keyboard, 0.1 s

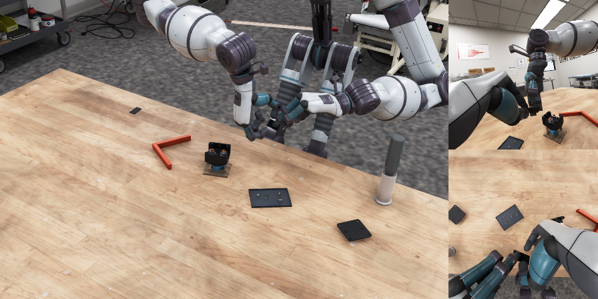R 157 774 1285, 73 62 29, -51 78 -36, 16, tips 24 33 133, 25 84 135, 9 54 93. L 181 761 1266, -76 65 -4, 52 64 57, 0, tips 22 -49 152, 26 -66 155, 9 -56 79. Base. Camera 1699, 1 56 83, 100 -3 0

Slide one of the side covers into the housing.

R> a5 r1 w6 x1 L> d2 r3
